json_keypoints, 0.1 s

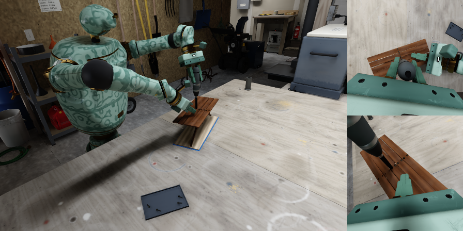R 573 -12 147, 47 55 -69, 77 -64 1, 0. L 580 48 281, 32 -26 -91, -64 -77 0, 31. Base. Camera 782 -847 601, -30 82 -48, 95 31 -6
{"right": {"points": [517.2, -78.0, 230.1, 565.4, -5.5, 146.9, 580.8, -18.2, 147.1]}, "left": {"points": [542.4, 79.7, 390.8, 563.9, 28.7, 281.3, 596.5, 68.1, 281.3]}, "base": [0.0, 0.0, 0.000]}

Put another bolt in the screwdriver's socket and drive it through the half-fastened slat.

{"right": {"points": [517.8, -78.2, 230.0, 565.9, -5.6, 146.8, 581.5, -18.5, 147.0]}, "left": {"points": [543.3, 79.4, 387.5, 574.2, 40.6, 277.7, 587.0, 56.0, 277.7]}}
